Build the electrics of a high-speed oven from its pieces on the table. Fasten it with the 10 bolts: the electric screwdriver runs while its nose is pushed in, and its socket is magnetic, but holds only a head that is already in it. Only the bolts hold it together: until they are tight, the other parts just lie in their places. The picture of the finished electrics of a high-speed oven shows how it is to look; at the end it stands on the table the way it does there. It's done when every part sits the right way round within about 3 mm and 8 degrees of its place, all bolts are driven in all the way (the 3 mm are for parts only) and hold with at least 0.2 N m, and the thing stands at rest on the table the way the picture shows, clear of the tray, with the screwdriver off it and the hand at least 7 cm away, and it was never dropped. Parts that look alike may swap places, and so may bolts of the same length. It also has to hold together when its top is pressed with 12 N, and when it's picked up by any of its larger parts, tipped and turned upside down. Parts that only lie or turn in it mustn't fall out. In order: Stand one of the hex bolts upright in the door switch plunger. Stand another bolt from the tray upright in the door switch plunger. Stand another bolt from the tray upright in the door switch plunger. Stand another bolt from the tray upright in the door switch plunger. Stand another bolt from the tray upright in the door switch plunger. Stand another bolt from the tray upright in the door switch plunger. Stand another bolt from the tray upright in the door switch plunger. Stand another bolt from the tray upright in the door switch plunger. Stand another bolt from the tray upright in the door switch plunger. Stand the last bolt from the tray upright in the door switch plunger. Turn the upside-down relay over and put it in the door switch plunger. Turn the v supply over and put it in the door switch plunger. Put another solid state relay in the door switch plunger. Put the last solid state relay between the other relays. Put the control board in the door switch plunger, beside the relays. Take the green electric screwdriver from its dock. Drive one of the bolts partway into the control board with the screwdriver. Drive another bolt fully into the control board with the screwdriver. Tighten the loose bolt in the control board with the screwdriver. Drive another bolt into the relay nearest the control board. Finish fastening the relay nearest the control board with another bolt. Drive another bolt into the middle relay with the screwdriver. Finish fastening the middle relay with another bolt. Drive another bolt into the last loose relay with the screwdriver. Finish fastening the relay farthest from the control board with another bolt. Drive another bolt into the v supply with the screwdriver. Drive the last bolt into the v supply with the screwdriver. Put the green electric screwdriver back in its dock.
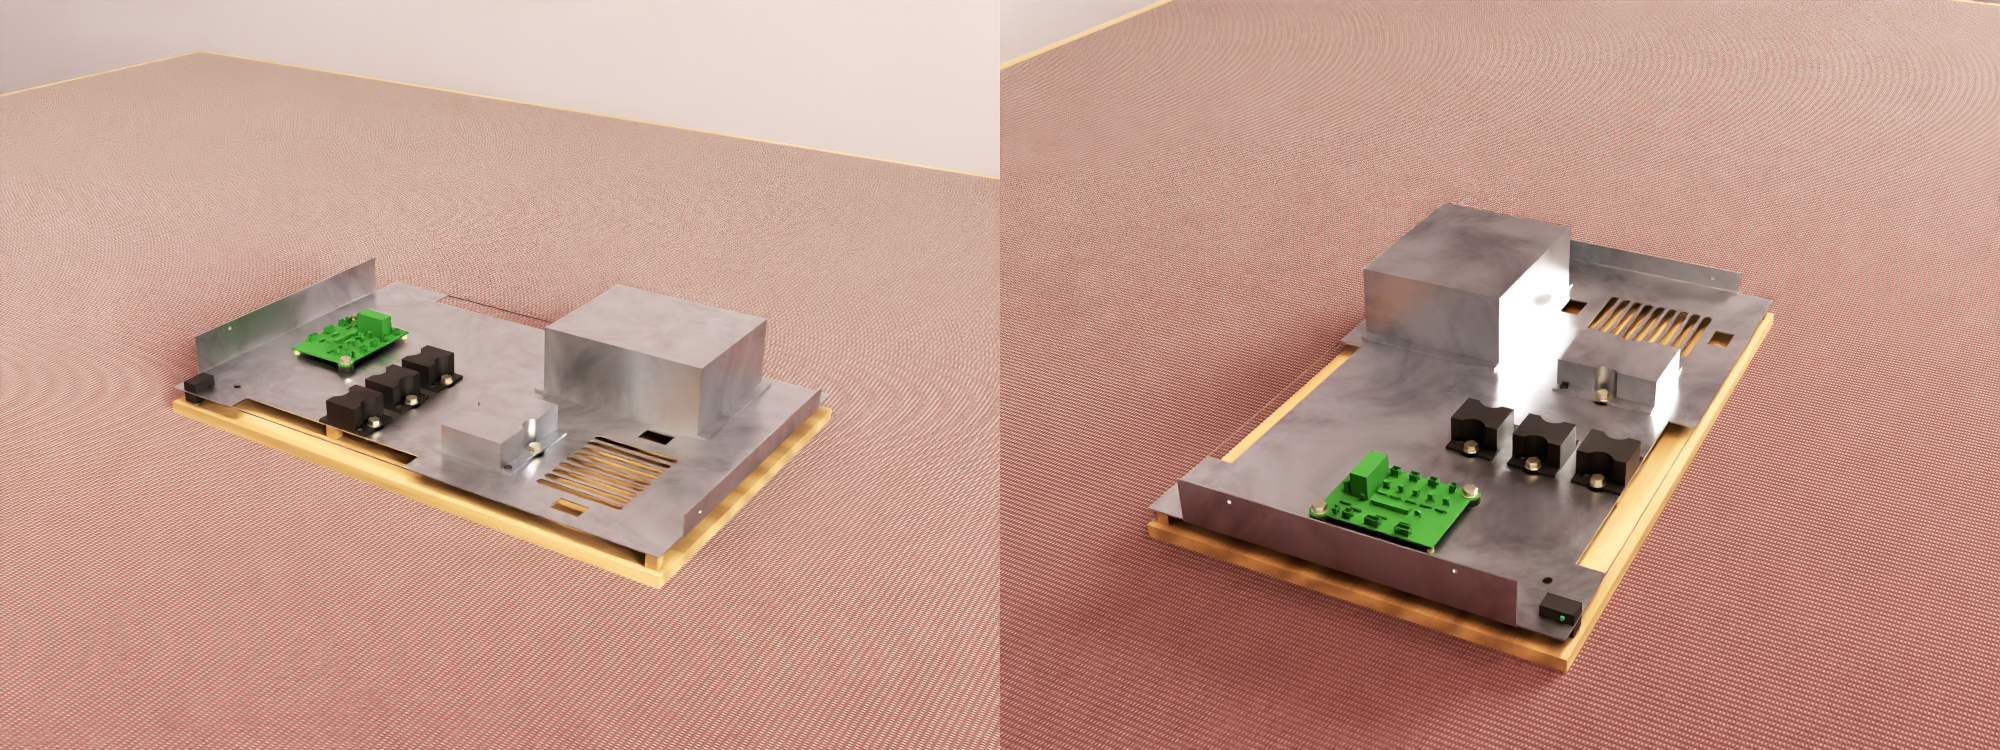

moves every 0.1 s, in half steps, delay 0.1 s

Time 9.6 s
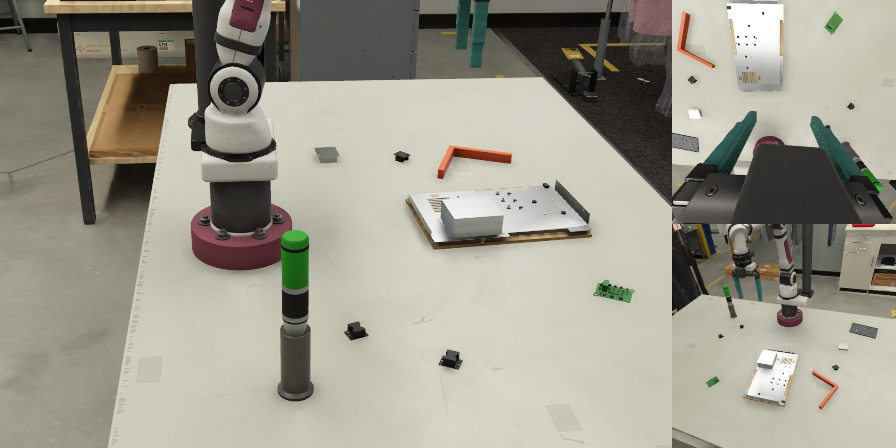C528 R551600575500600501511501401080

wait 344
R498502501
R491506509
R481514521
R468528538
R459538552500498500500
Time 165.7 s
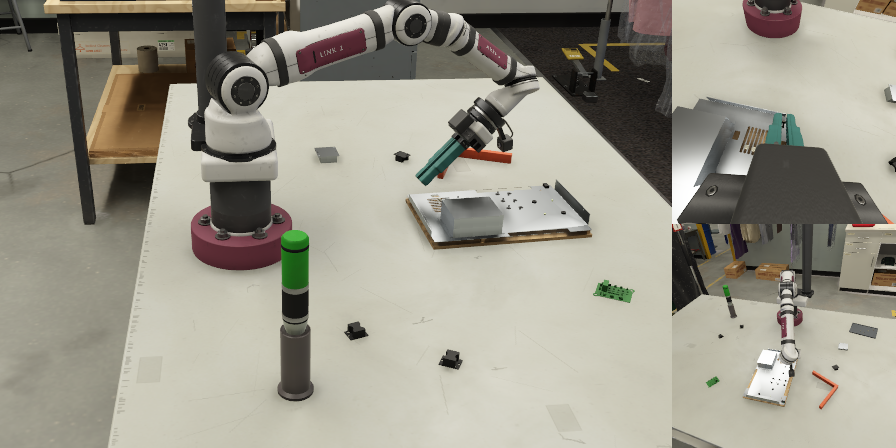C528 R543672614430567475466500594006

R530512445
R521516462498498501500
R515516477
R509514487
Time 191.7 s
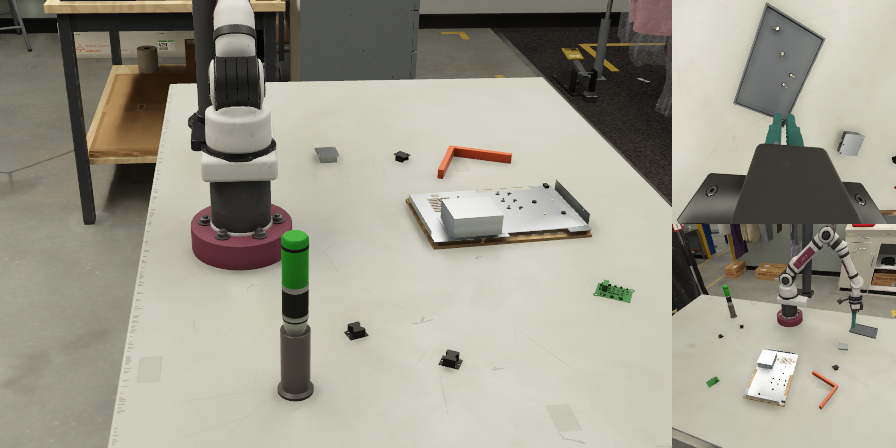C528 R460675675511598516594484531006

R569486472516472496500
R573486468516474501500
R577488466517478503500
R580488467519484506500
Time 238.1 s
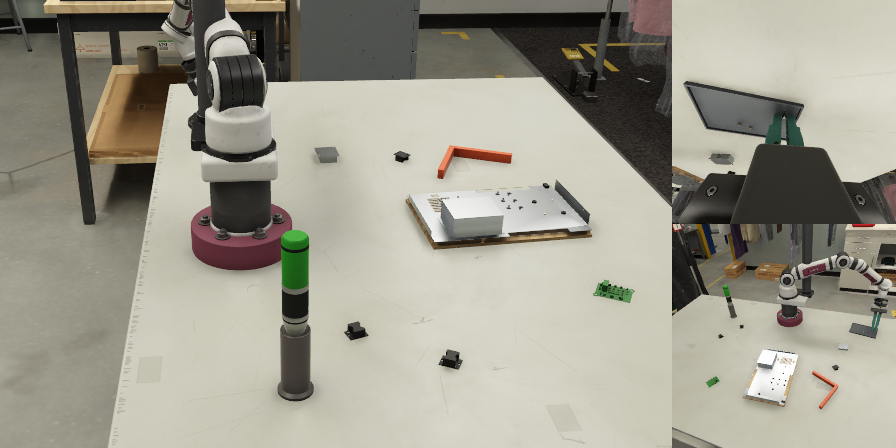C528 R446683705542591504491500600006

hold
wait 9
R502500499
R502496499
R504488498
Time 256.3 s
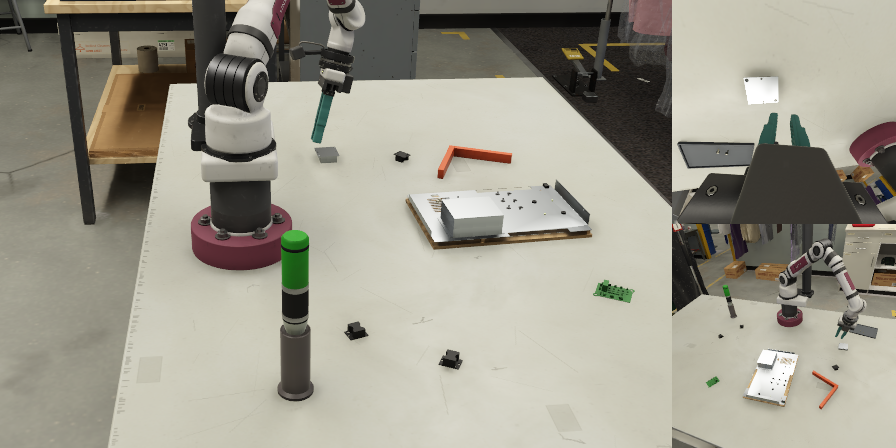C528 R485672668482597481507482402018

R425508556515516481500
R428510556516516483500
R431514559517514485500
R435514557516512487500
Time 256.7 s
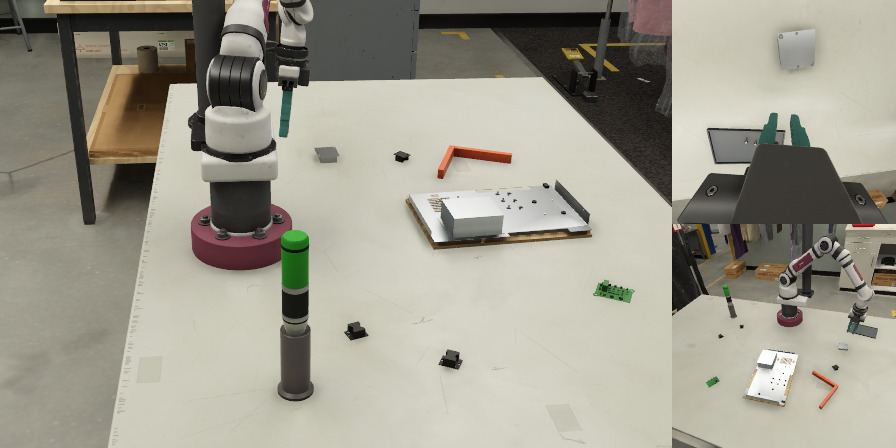C528 R471674678493599491495490401018

R436514555515510490500
R442514549510508493500
R451514540505504497500
R464516531
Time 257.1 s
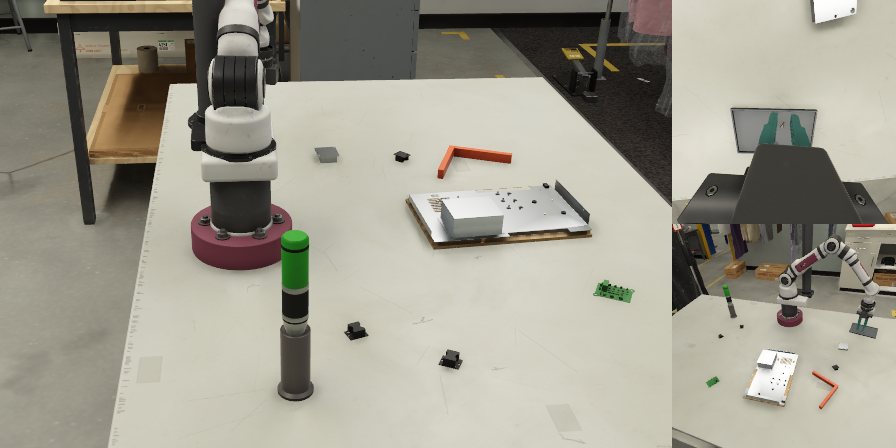C528 R458677689500600498488499401018

R477516521
R490514512
R496510506
R499506503
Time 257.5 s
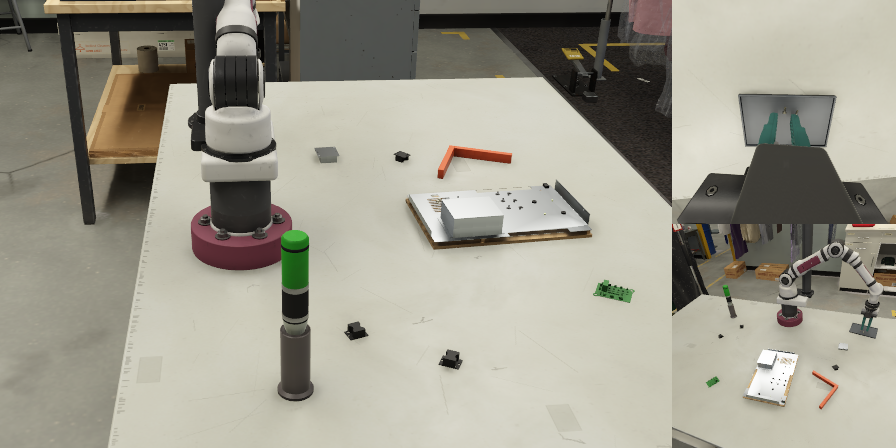C528 R454680693500600499488499401018

hold
hold
hold
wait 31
R500502500500502500493
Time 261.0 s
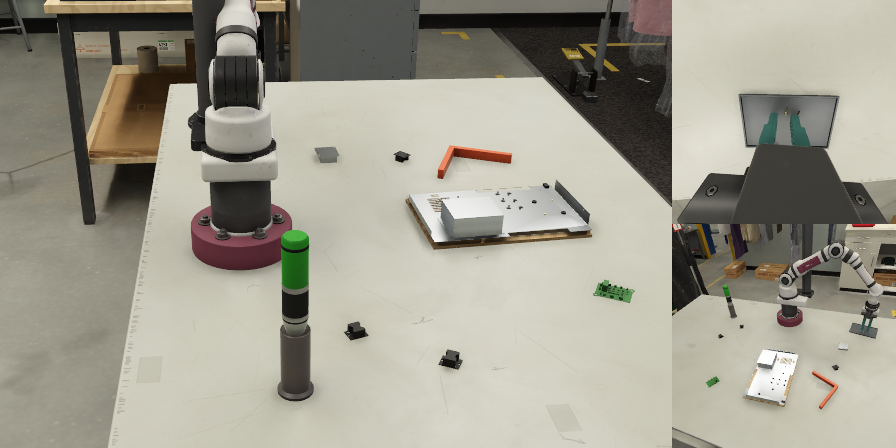C528 R454681693500600500488500401018

R500504500500504500500
R500506500500508500500
R500508500500508500500
R500510500500506500500
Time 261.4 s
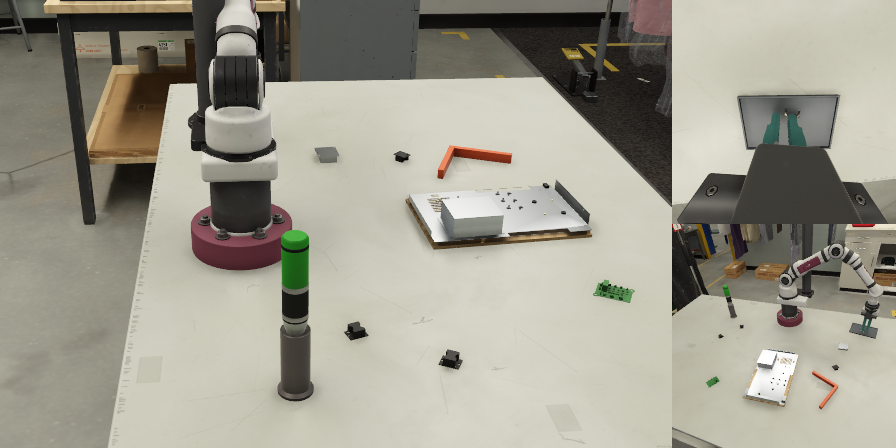C528 R454682693500600499483499401011

R500510500500504500500
R500508500
hold
hold
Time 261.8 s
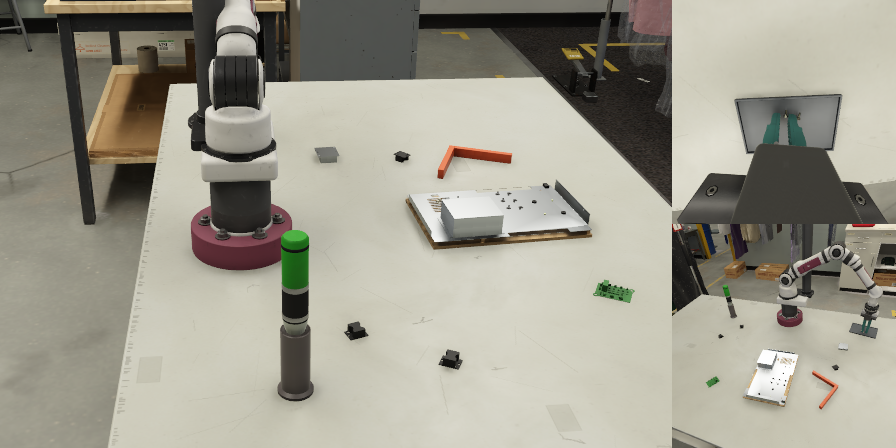C528 R454683693500600499481499402011

R499502498500500500496
hold
R500502500500500500496
R500502500500500500497
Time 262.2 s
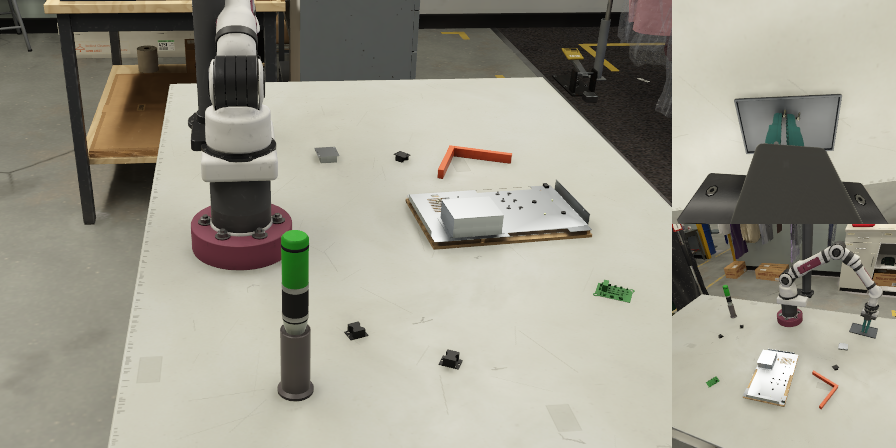C528 R454683693500600500481500402007

hold
hold
hold
hold
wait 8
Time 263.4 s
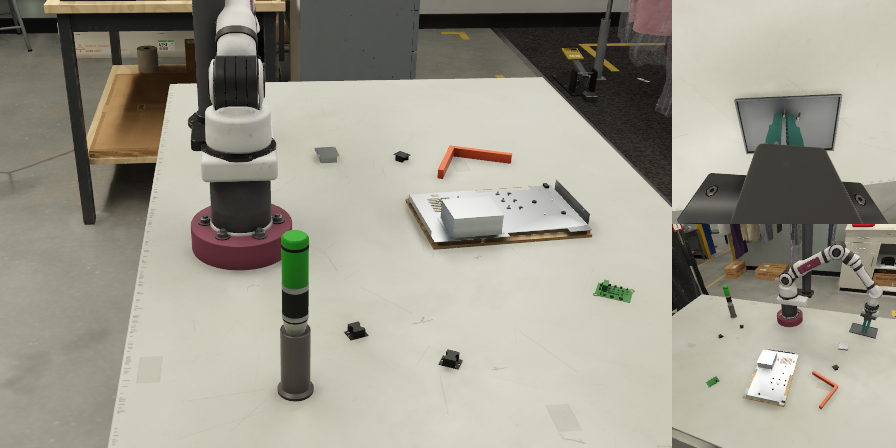C528 R454683693500600500481500402006

R500500500
R500498500
R500490500
R500478500
R502466499
R510454493497500504500
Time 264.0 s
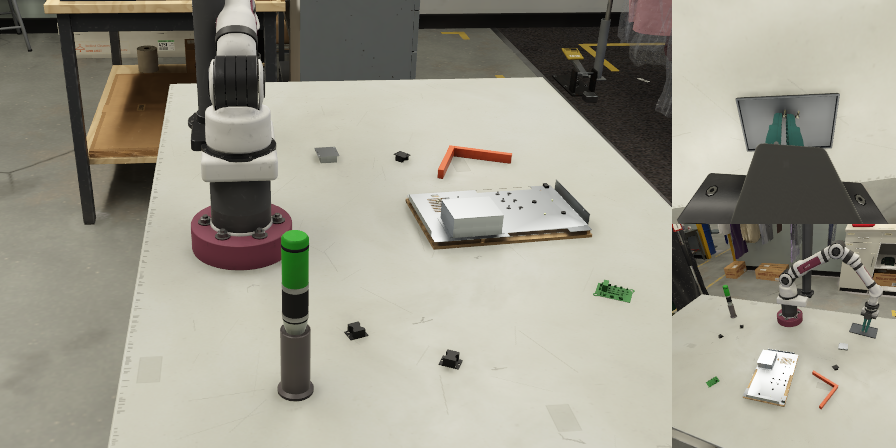C528 R454680693500600500481500402006

R522450482496502509500
R539462462492504515500
R557476444491504518500
R569488436490504521500
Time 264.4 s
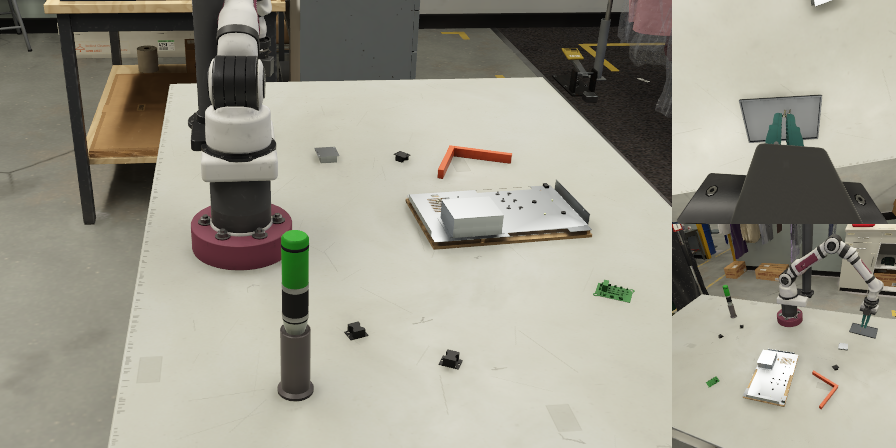C528 R460671687491600497480495402006

R575494436491504522500
R576498437493504521500
R577500439496504522500
R578502441496504522500
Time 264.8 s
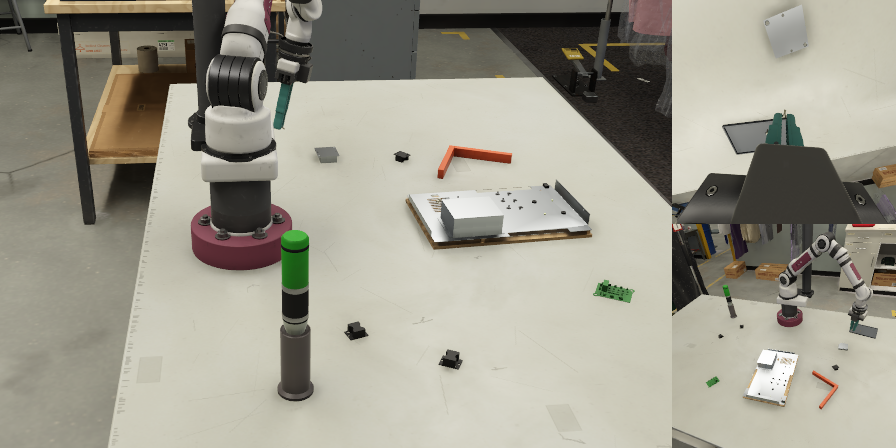C528 R478670672472596493478487403006

R580502442497504521500
R584502444499504521500
R585500446502504521500
R584500449504504521500
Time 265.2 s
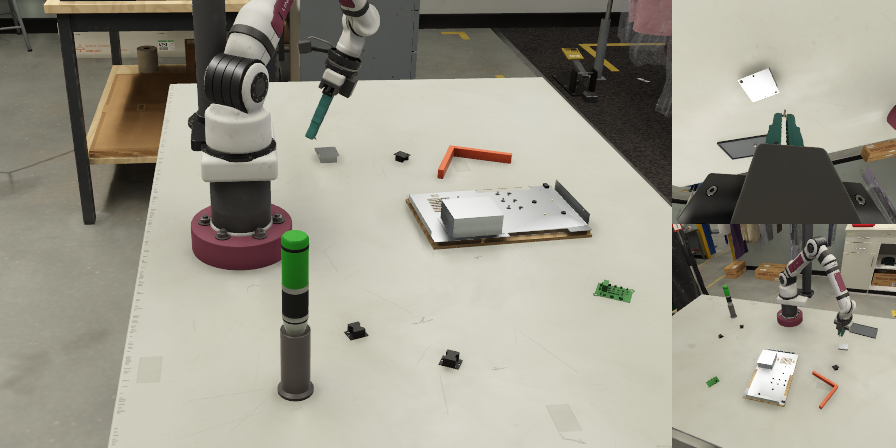C528 R494670662458591495478484404006

R582502450504504521500
R583504447505504520500
R584504444507504519500
R582502441507504519500
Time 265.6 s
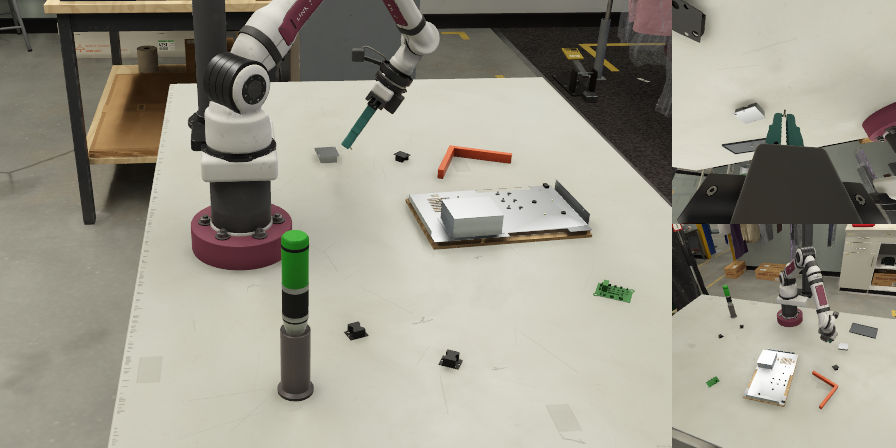C528 R511670651444583501477485404006

R577502439509502518500
R573504436511502517500
R571504431513504518500
R564506427515504517500
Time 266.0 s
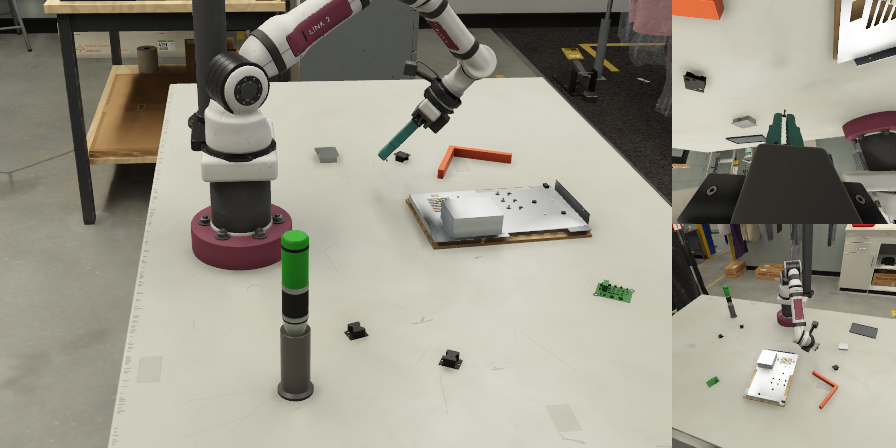C528 R528670637433574509476490403006

R561510425514504515500
R555512423513504512500
R552512425511502508500
R544512436
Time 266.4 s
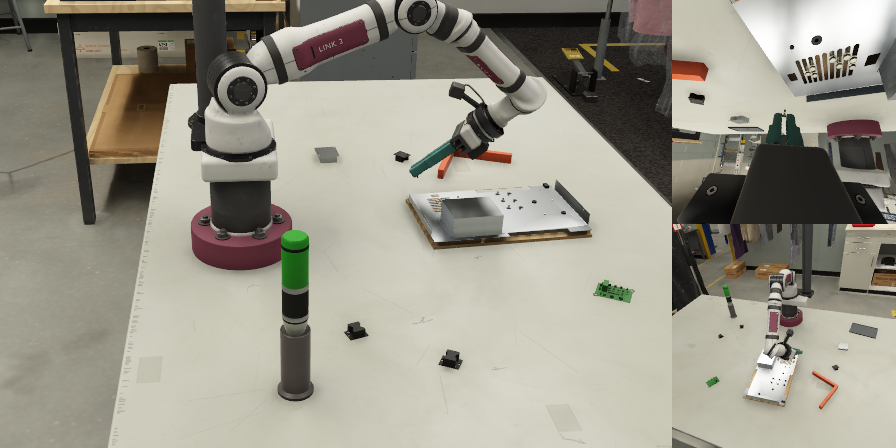C528 R541671621426565519474498404006

R535514449501500502500
R522516464
R513516478
R507514487
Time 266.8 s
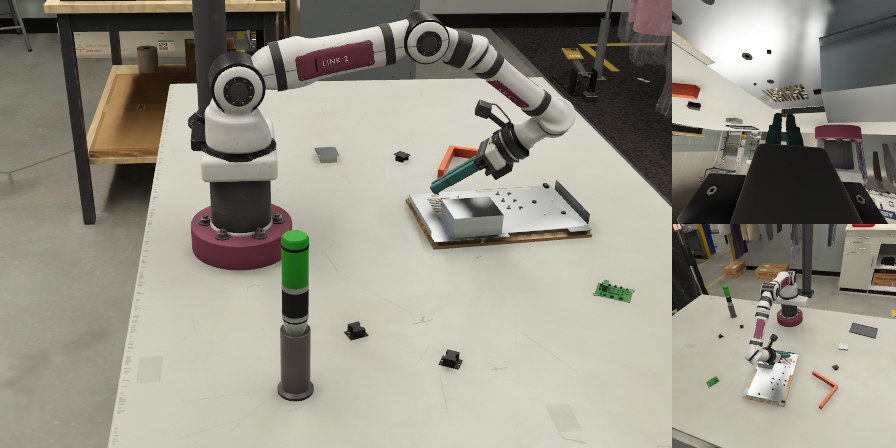C528 R547674612425563520473499404006

R504510494
R501506497
hold
hold
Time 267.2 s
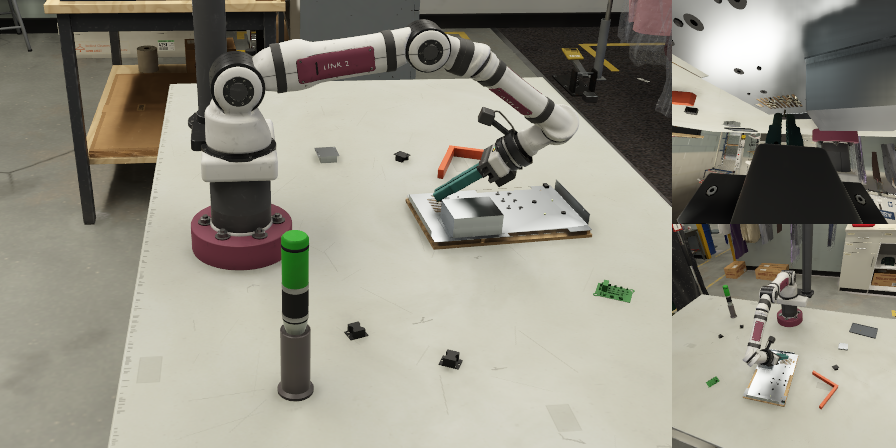C528 R548676611425563520474499404006

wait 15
R500502500
R500504500499500498500
R500504500
R500506500
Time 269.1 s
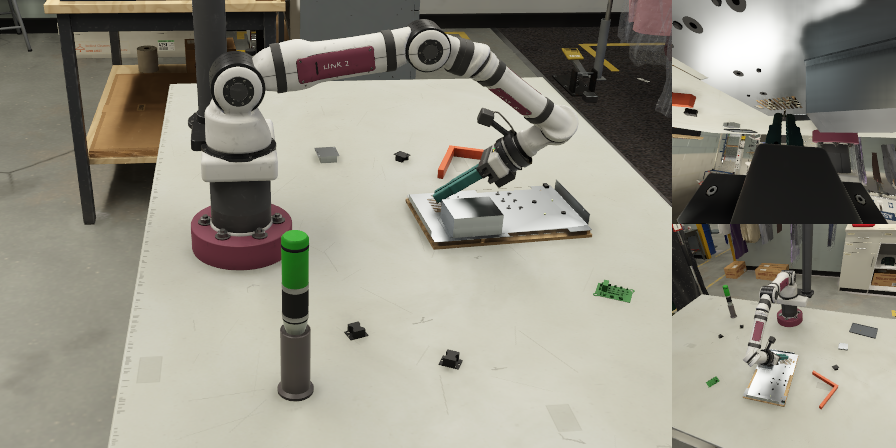C528 R548676611426564519474499404006

R500506500
R502504499
R502502499499500498500
R500500500
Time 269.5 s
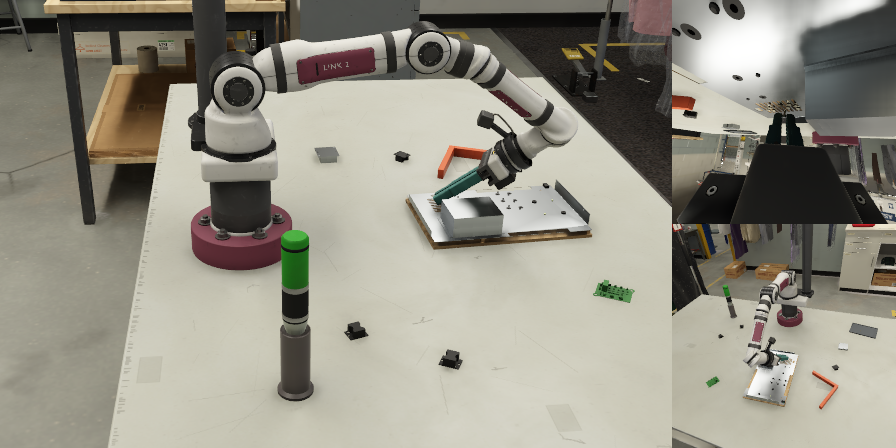C528 R548677611426564519473498404006

hold
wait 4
R500502500
R502506499
R504510498
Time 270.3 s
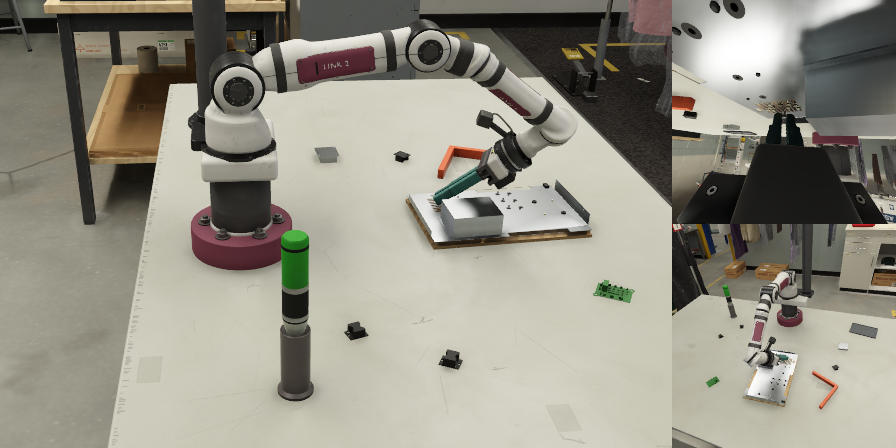C528 R548678611426565519474498404006

R504508500
R503504501
R500502500
hold
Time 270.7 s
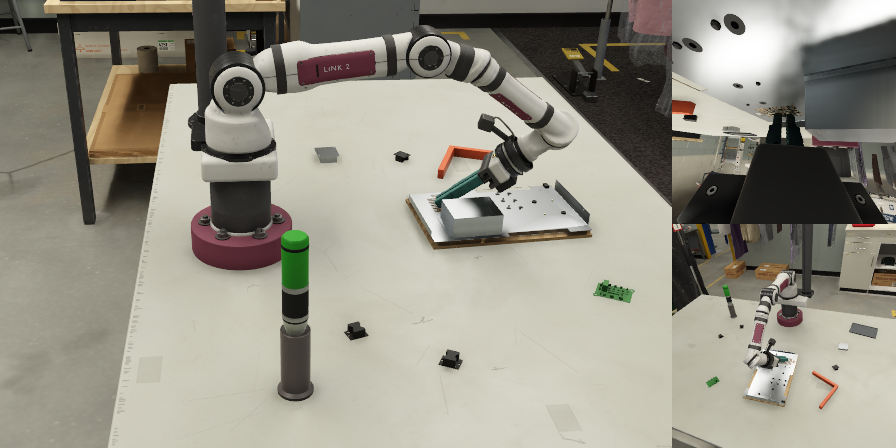C528 R549679611426565519474498404006

hold
hold
hold
hold
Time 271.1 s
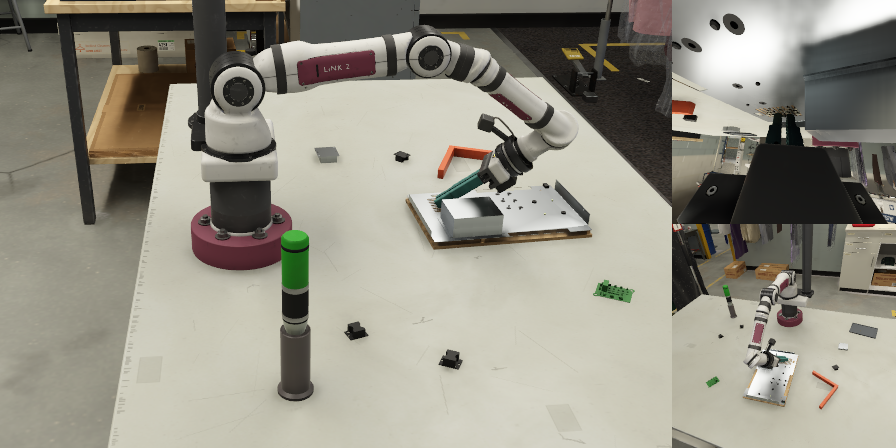C528 R549679611426565519473499404006

R500502500500500500506
hold
hold
hold
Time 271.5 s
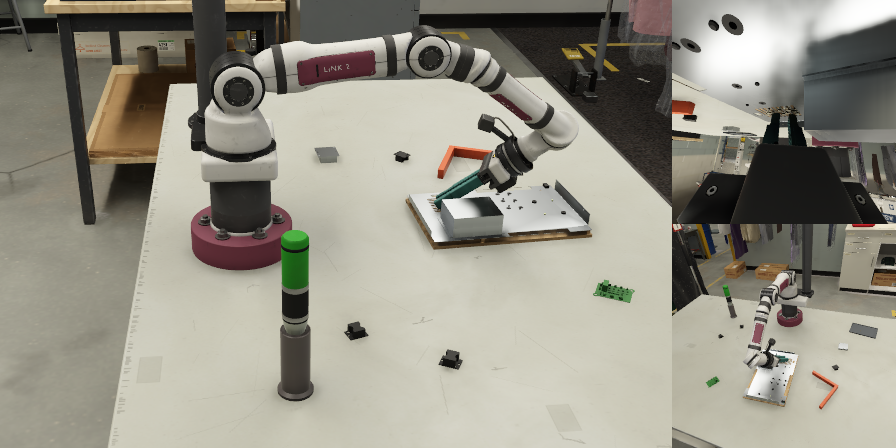C528 R549679610426565519474499404012

hold
hold
hold
hold
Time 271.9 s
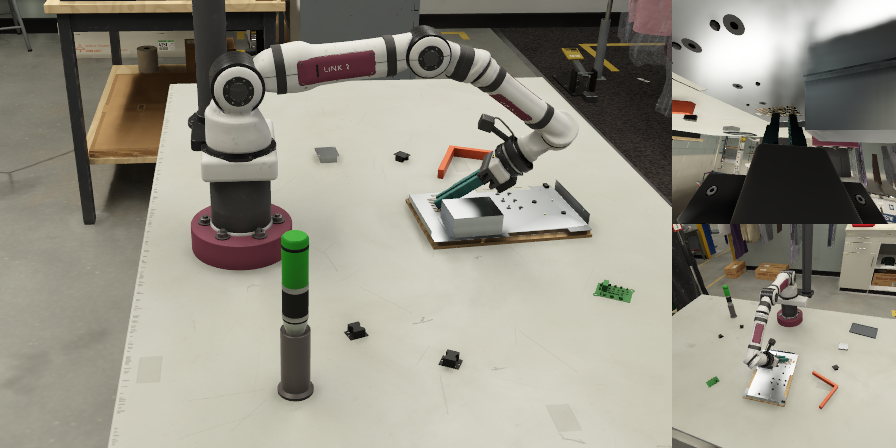C528 R549679611426565519473499404012

hold
hold
hold
hold
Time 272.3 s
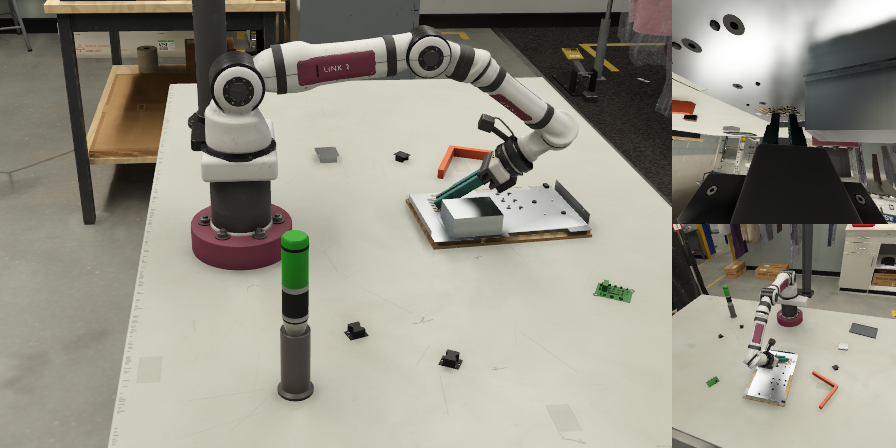C528 R549679611426565519473499404012

hold
hold
hold
hold
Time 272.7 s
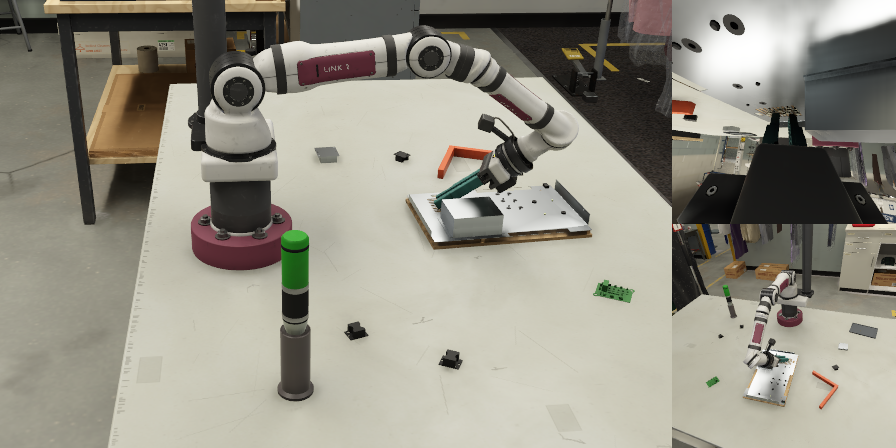C528 R549679611426565519473499404012

hold
hold
hold
hold
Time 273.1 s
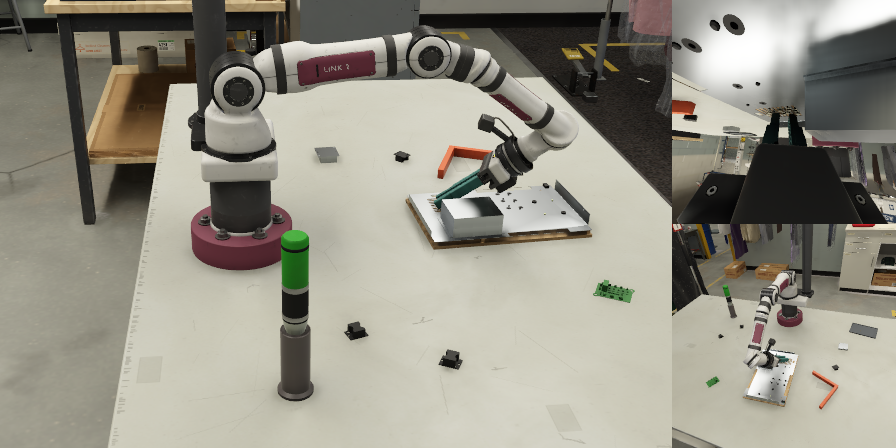C528 R549679611426565519473499404012

hold
hold
hold
hold
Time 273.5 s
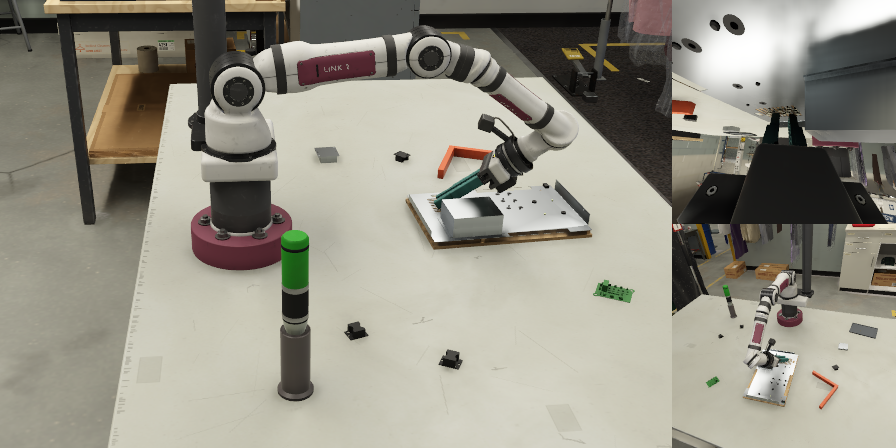C528 R549679611426565519473499404012

hold
hold
hold
hold
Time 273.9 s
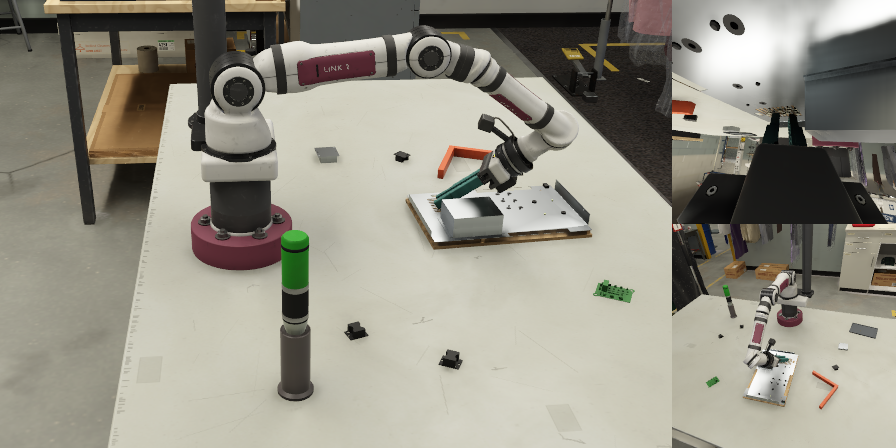C528 R549679611426565519473499404012

hold
hold
hold
hold
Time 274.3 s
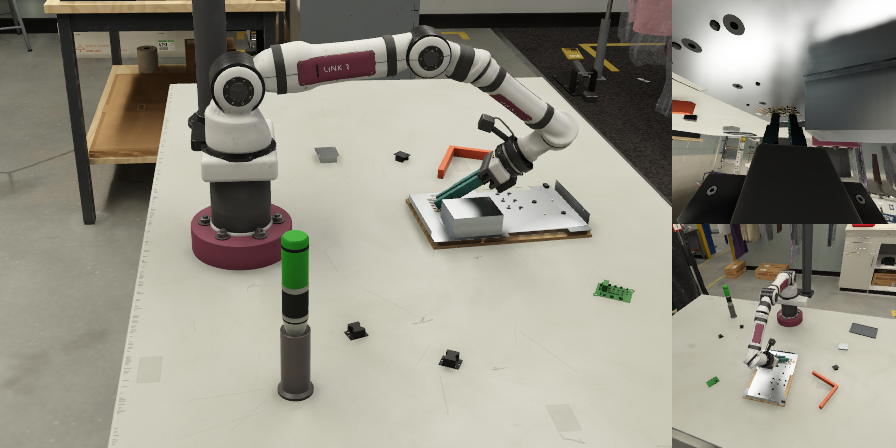C528 R549679611426565519473499404012

hold
hold
hold
R500498500
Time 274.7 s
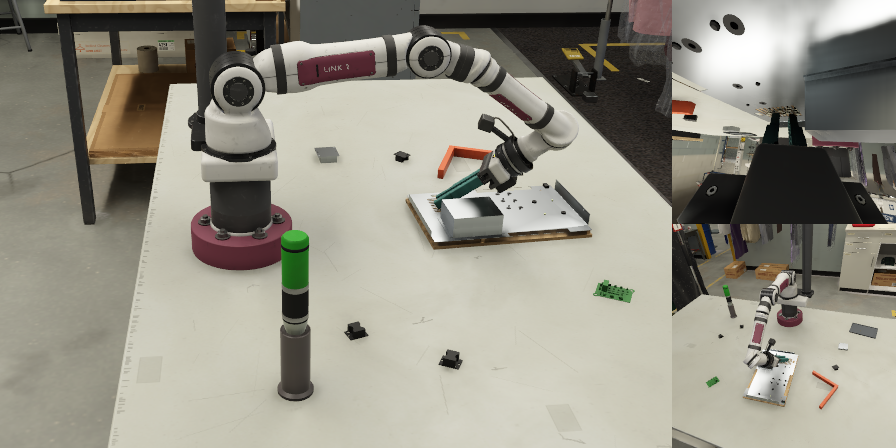C528 R549679610426565519474499404012

R500494500
R498484505
R495476512
R487474522497500499500
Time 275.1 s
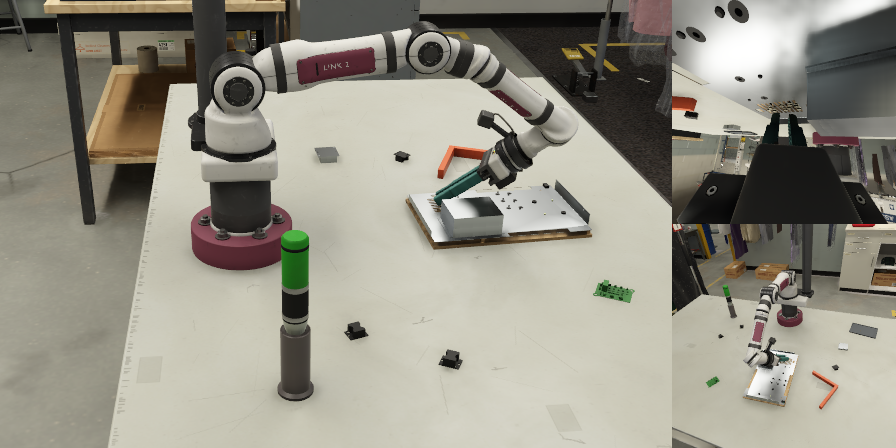C528 R548676612426565519473499404012

R476478537494498496500
R466484553489498492500
R458490564486500489500
R451492572485500487500
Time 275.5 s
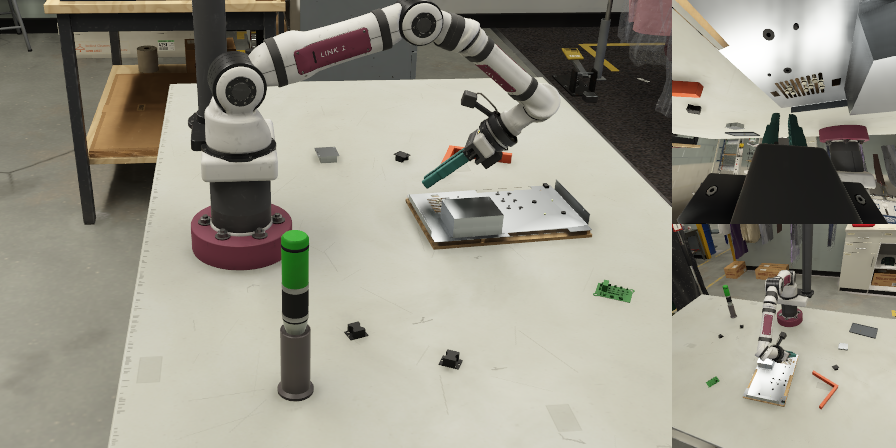C528 R540672624431571512474491404012

R445494577484500486506
R439494575485500483500
R436492573486502480500
R430492566486502480500
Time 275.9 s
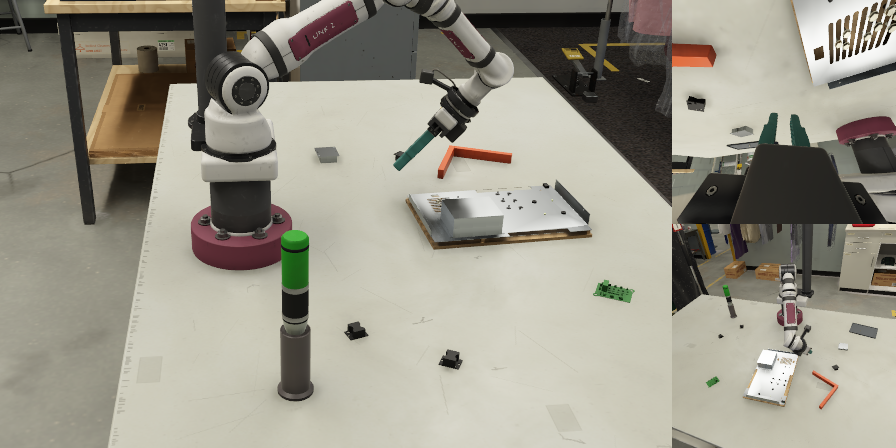C528 R528671638440580504473484405018

R422494559488500481500
R419498552490500480500
R417500548492500479500
R416500547494500479500
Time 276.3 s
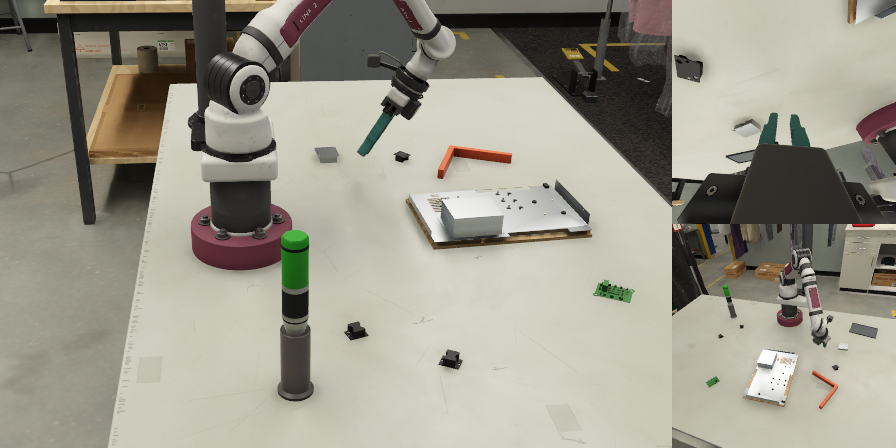C528 R510671650453588497470480407018

R415500545496500478500
R414502543496500479500
R414504543498500479500
R418504546500500478500
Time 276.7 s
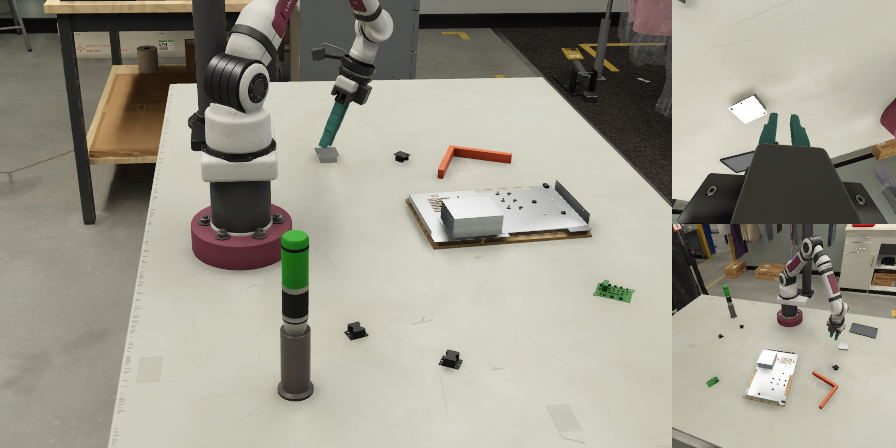C528 R492672659469595493467482407018

R420504549503500479500
R422506550504500480500
R426506548504500480500
R428508552506500481500
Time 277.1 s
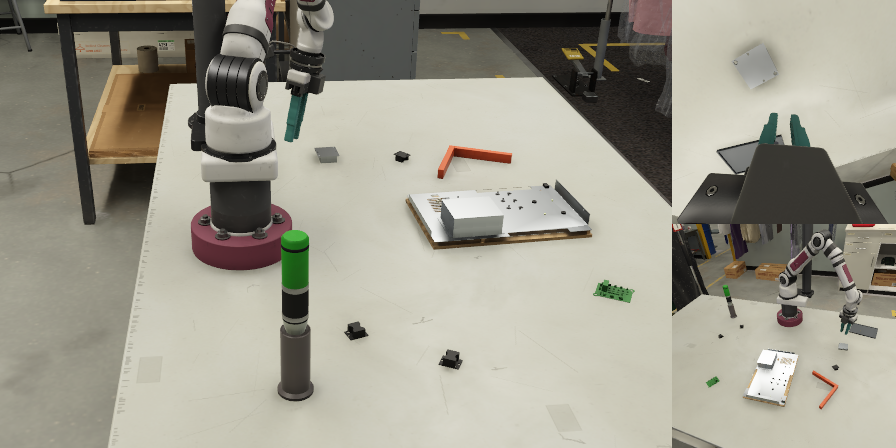C528 R473673671487599494465490407018

R429512556508500480500
R431516555508500485500
R436516555507500487500
R444516548505500493500
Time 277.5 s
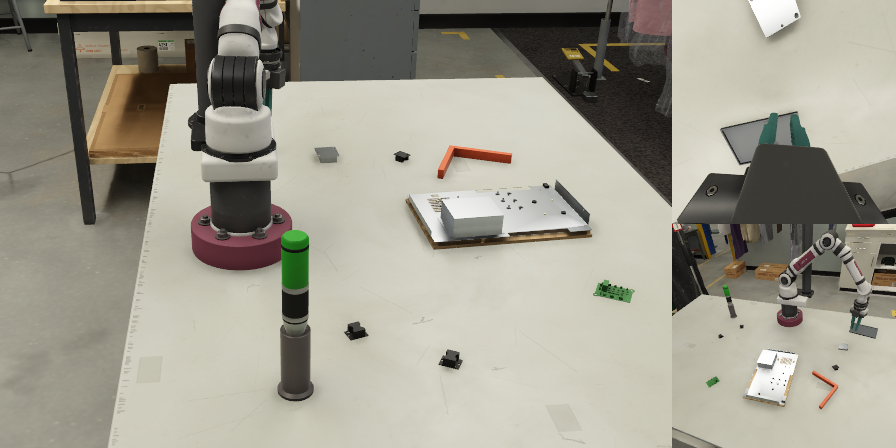C528 R461676681499600498464498407018

R453516539
R467516528503500501500
R480516519
R490514512
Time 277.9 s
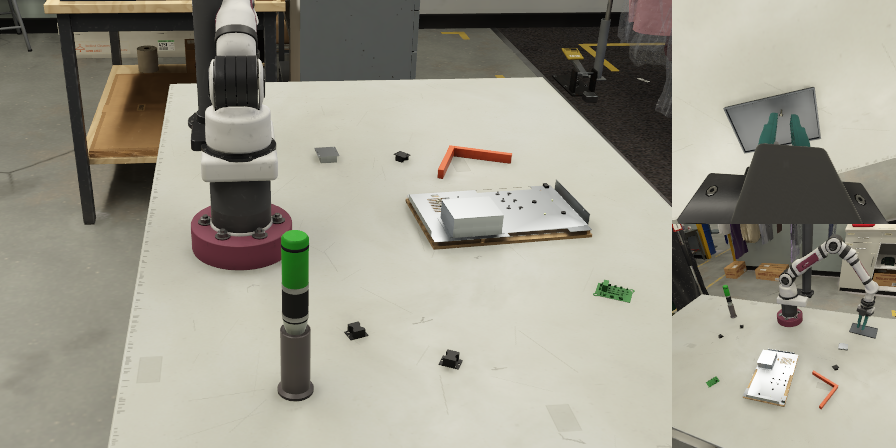C528 R453679687500600499464499407018

R496512506
hold
hold
hold
hold
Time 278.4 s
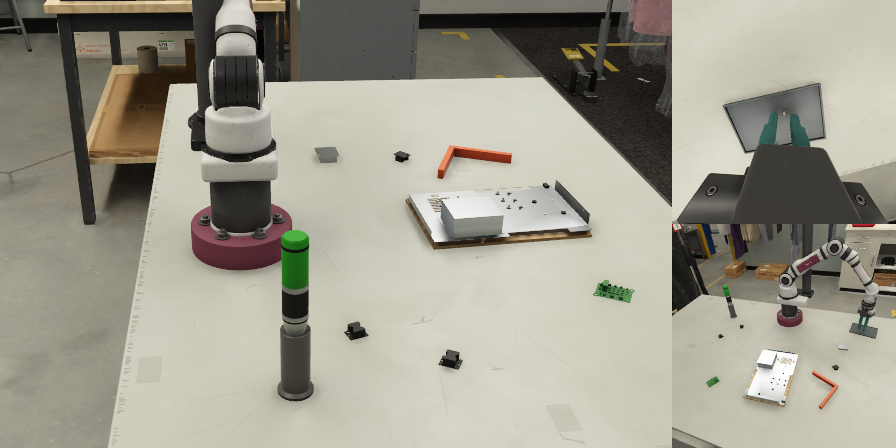C528 R452681688499600500464499407018

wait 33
R500500500500500500493
R500502500
R498504501500502500500
R498508501
R500512500500502500500
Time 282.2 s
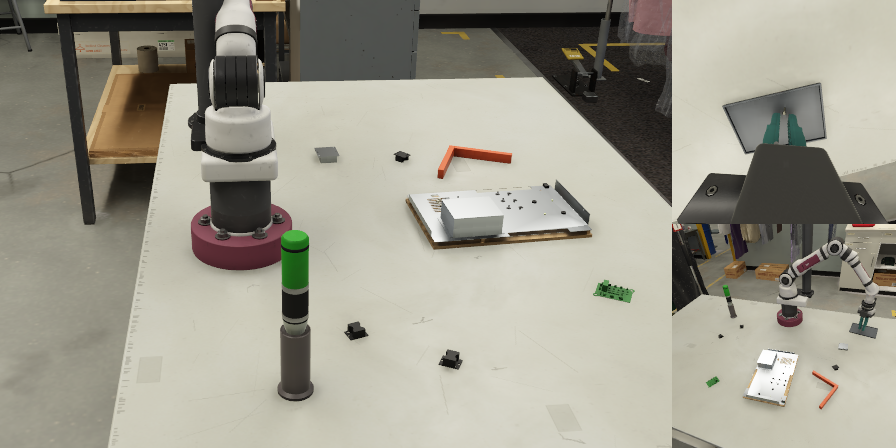C528 R452682688499600500463499407011

R502512499
R500508500
R500506500
hold
